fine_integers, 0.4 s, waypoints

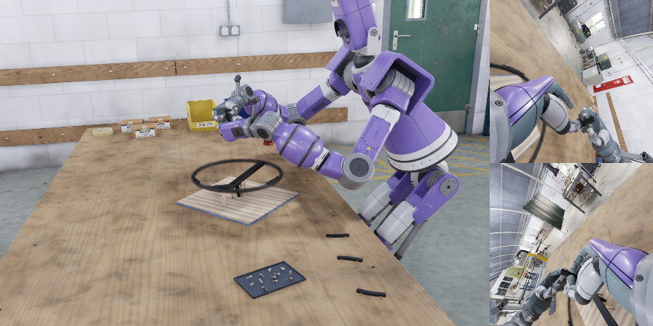R 592 -4 263, -11 99 -8, 95 8 -30, 1, tips 18 34 106, 19 56 108, 6 44 66, -10 42 59. L 595 46 260, 1 -100 0, -93 -1 37, 17, tips 15 -24 125, 15 -69 125, 7 -43 74, -10 -40 66. Base. Camera 745 1621 646, -12 -94 -32, -99 14 -4
59151,-373,26341,-13398,-10922,-8684,63,1767,3417,10625,1893,5590,10771,636,4371,6648,-1007,4209,5893,59474,4551,25961,13719,-9212,9292,1702,1507,-2428,12464,1515,-6923,12523,665,-4335,7377,-958,-4046,6610,0,0,0

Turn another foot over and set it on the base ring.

60699,1279,27373,-13646,-9269,-9090,0,1775,3681,10461,1907,5289,10610,631,4371,6695,-1005,4212,5885,59455,4567,25969,13736,-9246,9295,1707,1518,-2422,12463,1504,-6882,12522,658,-4377,7360,-956,-4046,6620,-1,-2,0
